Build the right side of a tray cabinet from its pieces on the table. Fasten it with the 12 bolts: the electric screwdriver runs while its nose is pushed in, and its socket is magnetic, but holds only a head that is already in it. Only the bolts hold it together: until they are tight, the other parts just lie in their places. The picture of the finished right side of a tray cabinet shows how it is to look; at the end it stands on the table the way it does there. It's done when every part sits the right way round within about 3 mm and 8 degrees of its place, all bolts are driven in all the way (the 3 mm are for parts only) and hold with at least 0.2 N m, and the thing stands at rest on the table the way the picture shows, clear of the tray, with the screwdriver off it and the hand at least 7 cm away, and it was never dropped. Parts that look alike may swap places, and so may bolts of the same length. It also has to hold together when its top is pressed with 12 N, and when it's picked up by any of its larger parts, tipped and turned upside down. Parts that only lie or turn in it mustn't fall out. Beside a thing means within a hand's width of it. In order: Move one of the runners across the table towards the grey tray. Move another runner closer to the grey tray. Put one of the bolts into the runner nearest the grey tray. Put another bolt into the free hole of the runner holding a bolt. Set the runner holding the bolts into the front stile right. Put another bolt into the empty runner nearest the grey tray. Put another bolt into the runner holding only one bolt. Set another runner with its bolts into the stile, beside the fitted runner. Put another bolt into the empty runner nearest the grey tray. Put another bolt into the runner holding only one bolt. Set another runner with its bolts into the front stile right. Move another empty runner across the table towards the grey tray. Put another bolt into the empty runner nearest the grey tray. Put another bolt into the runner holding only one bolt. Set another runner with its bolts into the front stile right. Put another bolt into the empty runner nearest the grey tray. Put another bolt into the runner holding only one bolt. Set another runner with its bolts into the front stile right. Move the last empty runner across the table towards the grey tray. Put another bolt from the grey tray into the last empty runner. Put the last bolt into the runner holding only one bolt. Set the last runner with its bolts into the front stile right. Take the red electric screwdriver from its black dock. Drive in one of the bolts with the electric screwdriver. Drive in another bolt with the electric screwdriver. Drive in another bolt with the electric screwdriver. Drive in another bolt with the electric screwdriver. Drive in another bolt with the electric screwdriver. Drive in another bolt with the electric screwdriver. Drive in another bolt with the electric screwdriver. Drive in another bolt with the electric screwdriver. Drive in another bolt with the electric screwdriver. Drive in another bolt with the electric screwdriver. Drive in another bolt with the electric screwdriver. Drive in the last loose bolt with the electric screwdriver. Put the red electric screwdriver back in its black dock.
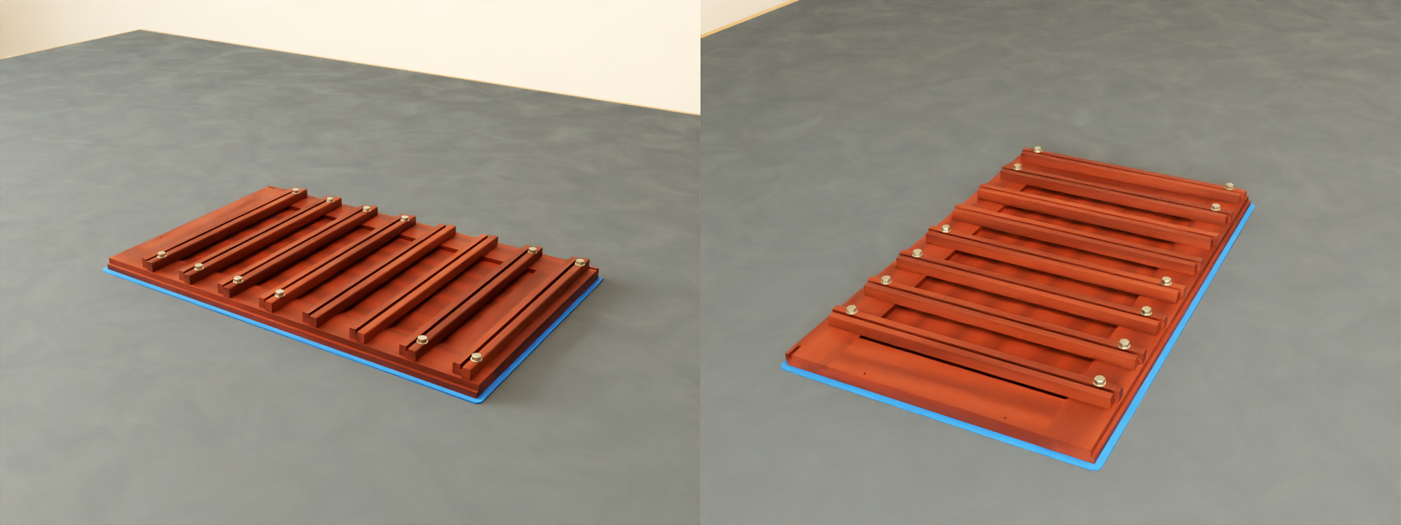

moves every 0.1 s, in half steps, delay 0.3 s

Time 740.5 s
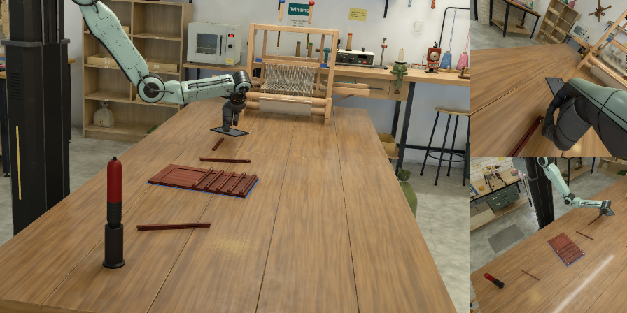C516 R499637793489599499496501600000t523549628i525564630m508554576r487552567e427590748

R495516408500518508500
R494522415498518507500
R493526426497514506500
R496526449498510504500
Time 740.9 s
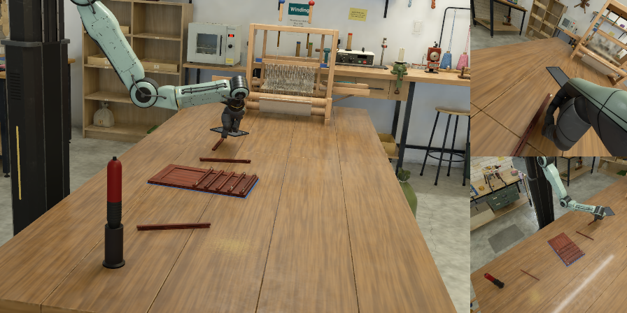C516 R498638772483599502510500599000t522549628i525564630m508554576r487552567e424592739

R498524474
R500520492t500502499i500498499
Rt500499500i500499500
Ri500501500
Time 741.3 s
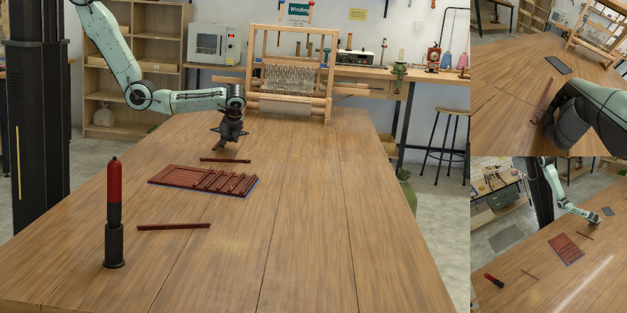C516 R497643758480598503520501598000t522549628i525564630m508554576r487552567e422593735

Rt500499500
Rt500499500i500502500
Rt500497500i499503500m500499503r500499502
Rt500496500i499505500m500499506r500498505
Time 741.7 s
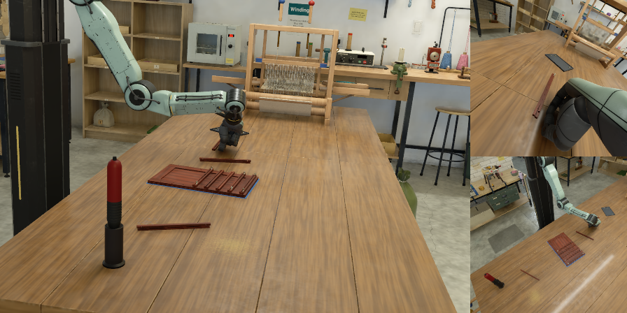C516 R497646757480598503520501598000t522548628i525564630m508554576r487552567e422593734

Rt500496500m500500507r500499506
Ri500503501m500500503r500499507
Ri500501501m500498505r500499507
Rm500498505r500499506
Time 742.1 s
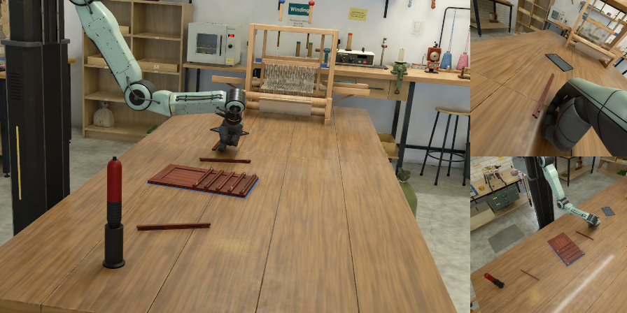C516 R497646757480598503520501598000t522545628i525567630m508553579r487550569e422593734

Rt500499501m500500506
R501498499
R504496499
R504496499m500500501
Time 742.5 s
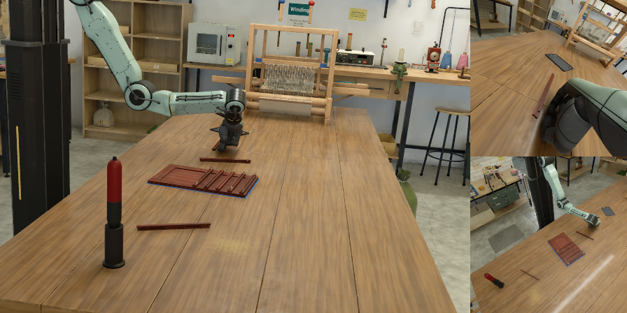C516 R497646757480598503520501598000t522543628i525570631m508551585r487549578e422593734

R504498499
R504498499
hold
hold
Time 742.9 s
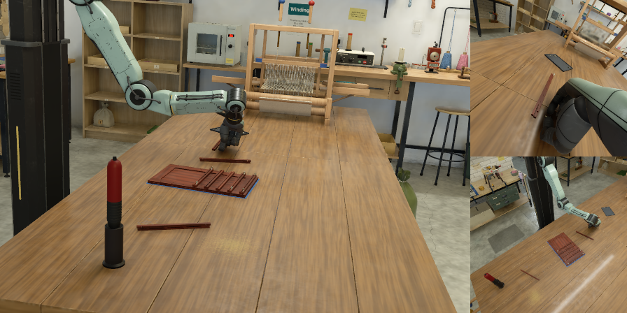C516 R498645757480598503520501598000t522542629i524570631m508552589r487549579e423592734

R500500500
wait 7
R500504500500494500500
R499506501500486500500
R499504501500486500500
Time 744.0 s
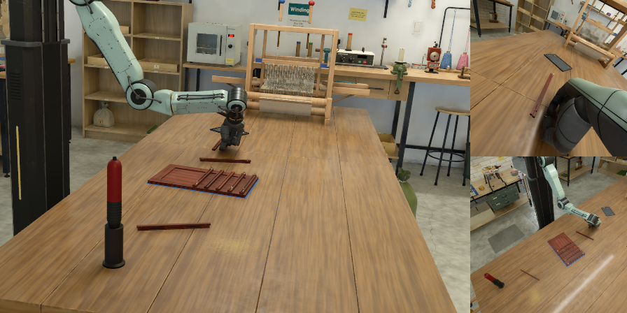C516 R498645757480598503520501598000t522542629i524570631m508552589r487549579e423592734

hold
hold
hold
hold
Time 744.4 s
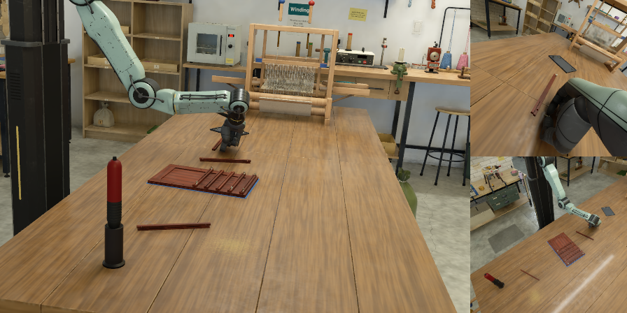C516 R498646757480598501512501599000t522542629i524570631m508552589r487549579e425591734

hold
Rt500501500
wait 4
R501500501
R501498501
R503496500t499499500
Rt500499500
hold
hold
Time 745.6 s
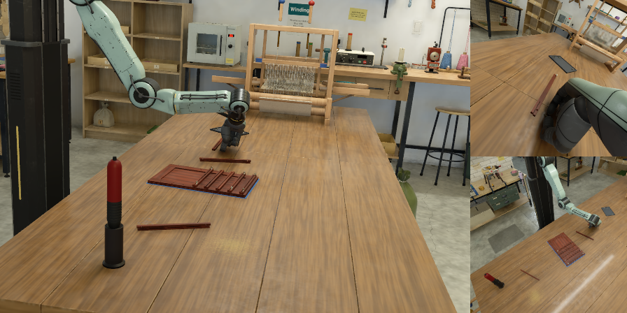C516 R498646757480598501512501599000t522543629i524570631m508552589r487549579e425591735

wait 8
R500502500
R500504500
hold
hold
hold
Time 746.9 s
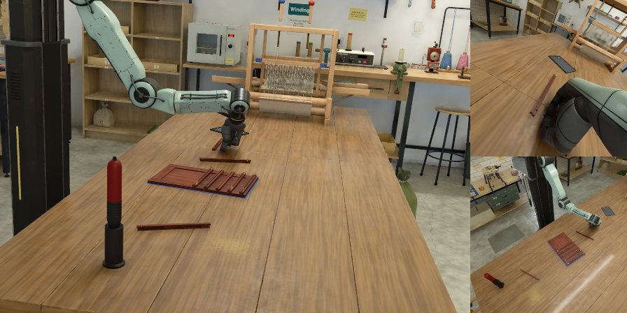C516 R499646757480598501512501599000t522542629i524570631m508552589r487549579e426590734

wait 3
Rt500501500
hold
hold
Ri500499500
hold
Rt500502499i500497499m500500498r500500498
Rm500500496r500500496
Rt500502499
Rt500502500m500500496r500500497
Ri500499500m500500497r500501497
Rt500501500m500500497
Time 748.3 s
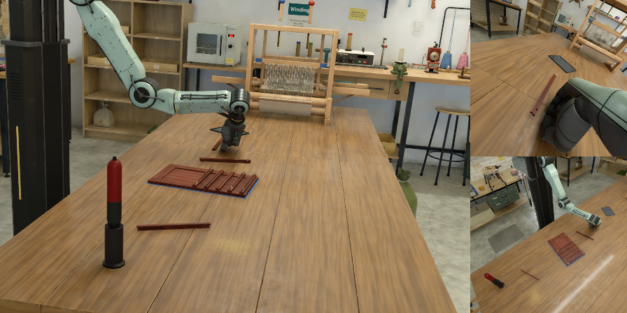C516 R499646757480598501512501599000t523544628i525568630m508552587r487549577e426590734

Rt500501500
Ri500499500
hold
hold
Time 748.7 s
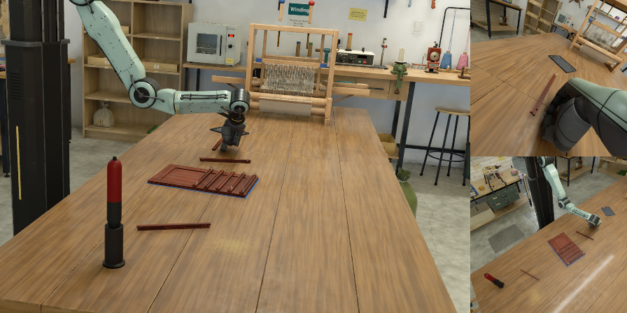C516 R499646757480598501512501599000t523546628i525567630m508552582r487550573e426590734

Rt500502499i500498499
hold
hold
hold
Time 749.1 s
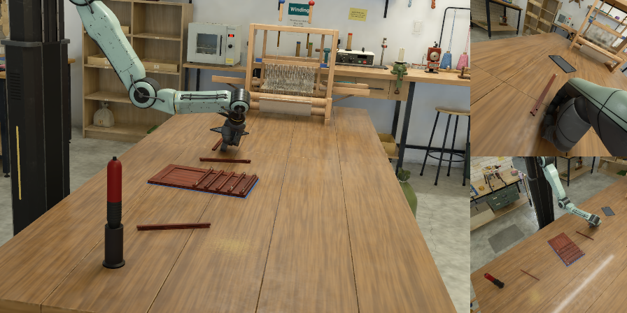C516 R499646757480598501512501599000t523546628i525567630m508552582r487550573e426590734

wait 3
R500498500
R499486501
R497476500500498497500
R494474500502492487500
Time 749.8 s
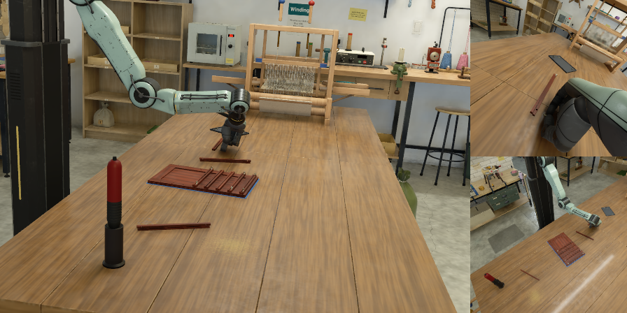C516 R499646757480598501512501599000t522546628i525567630m508552582r487550573e426590734

R490476501505484476500
R487476501508478465500
R484478501508476459500
R483484502508476456500
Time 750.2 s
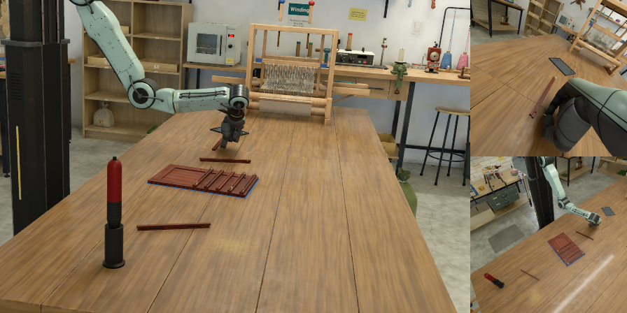C516 R498641757486599501508500600000t522546628i525567630m508552582r487550573e422593735

R483492502507474455500
R483500502505474453500t500501500
R484506501504476455500
R486508500501480460500
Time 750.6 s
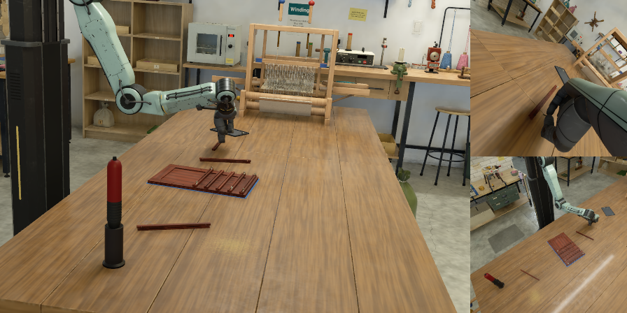C516 R496637758517598508489494599000t522546628i525567630m508552582r487550573e409599735

R490510501501484469500t500502499
R493518501502492482500
R497520500
hold
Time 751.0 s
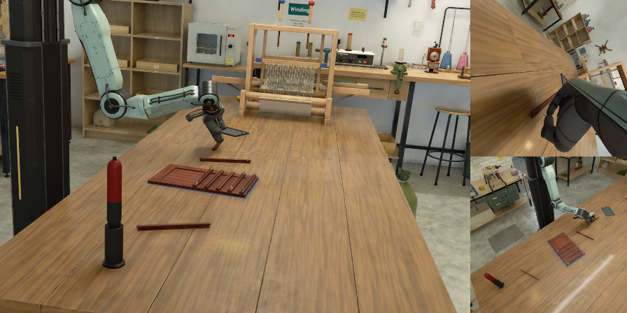C516 R494637758543589514472498596000t522546628i525566630m508552582r487550573e399602736

R500502500
R500500500
hold
hold
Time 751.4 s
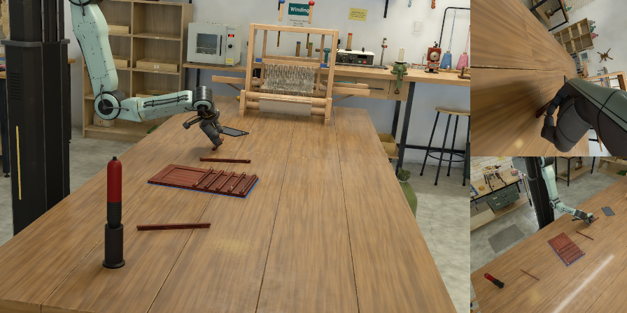C516 R493640759550585517469499595000t522546628i525566630m508552582r487550573e395603736

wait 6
R500502500
R500504500
R500506500
hold
hold
hold
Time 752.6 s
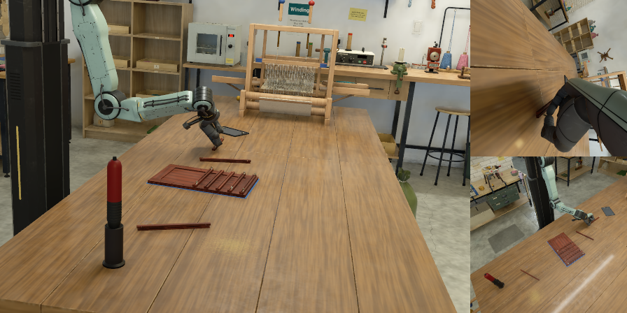C516 R493641759550585517469499595000t522546628i525566630m508552582r487550573e395603736

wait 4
Rt501502499
hold
hold
hold
R500502500
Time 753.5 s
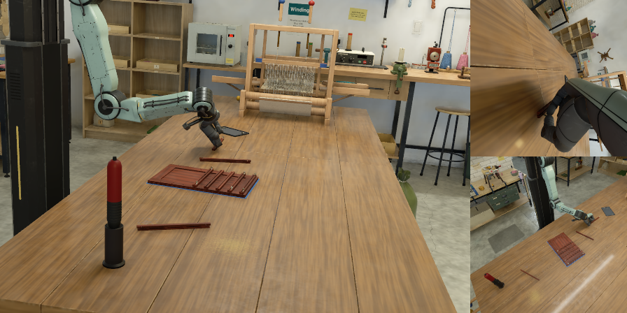C516 R493641759550585517469499595000t522546628i525566630m508552582r487550573e395603736

R499504501
hold
hold
hold
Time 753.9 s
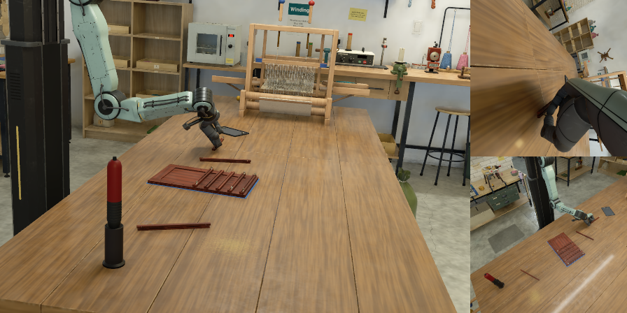C516 R493641759550585517469499595000t523546628i525566630m508552582r487550573e395603736

hold
hold
hold
hold
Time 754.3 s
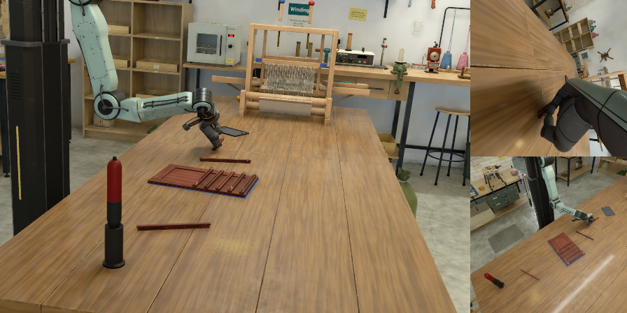C516 R493642759550585517469499595000t523546628i525566630m508552582r487550573e395604736

hold
R500500500502500496500
R496500498505500485500
R493500498508500473500
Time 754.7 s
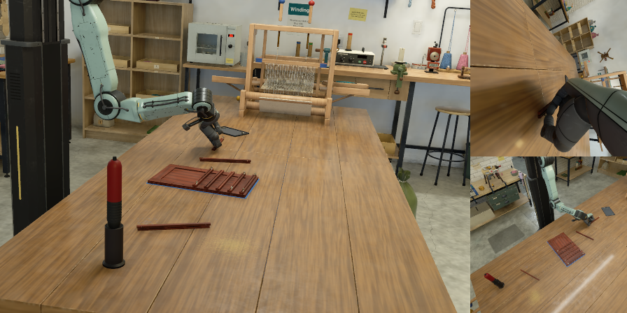C516 R493642759550585517469499595000t523546628i525566630m508552582r487550573e395604736

R493500498508500470500
R493502498509500472500
R494502497509500472500
R496502498509500472500
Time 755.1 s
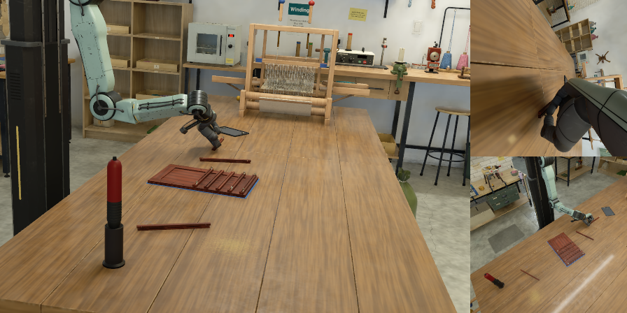C516 R493641759559579520469500595000t523546628i525566630m508552582r487550573e389605737

R496502498509500472500
R494504500509500472500
R494504497509500472500
R496504498508500476500
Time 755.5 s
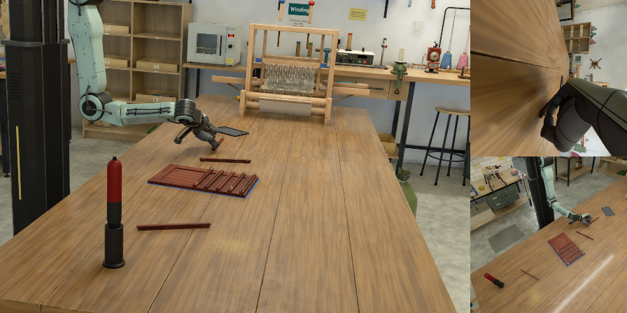C516 R492641759574563525469500595000t523546628i525566630m508552582r487550573e380606738

R499502499
hold
hold
hold
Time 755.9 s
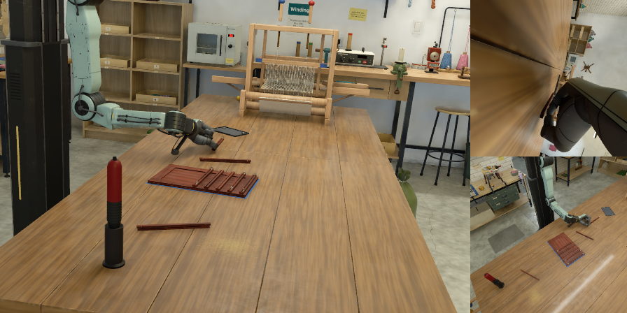C516 R492641758585544529468499595000t523546628i525566630m508552582r487550573e374606740

hold
Rt500501500
Ri500499500
Rt500499500i500501500
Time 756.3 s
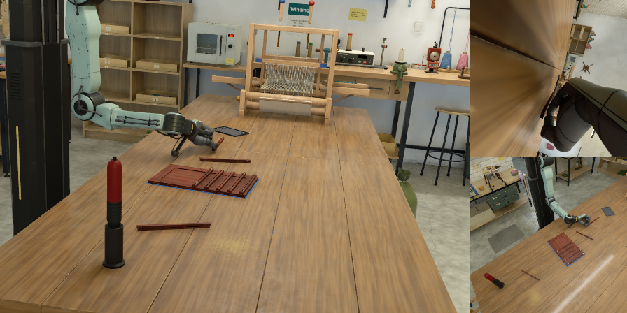C516 R492641758585544528468500595000t523546628i525566630m508552582r487550573e374606740

hold
hold
Rt500497500i500503500m500500503r500499502
Rm500500505r500499504
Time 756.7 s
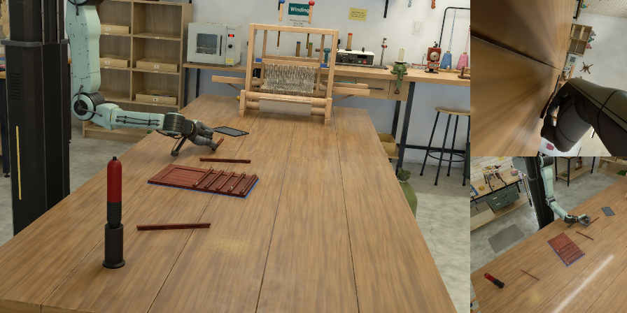C516 R492641758585544528468500595000t523546628i525566630m508552582r487550573e374606740

Ri499503500m500500506r500499505
Rt499499500r500499504
Rm499500503r500500503
hold
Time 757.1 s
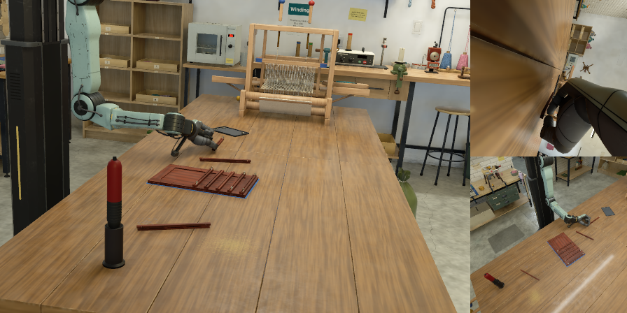C516 R492641758585544528468500595000t523543628i525569630m508552586r487549576e374606740

Rr500500501
hold
hold
Rt500499500
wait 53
R499490501
R498476504
R501474507501506516500
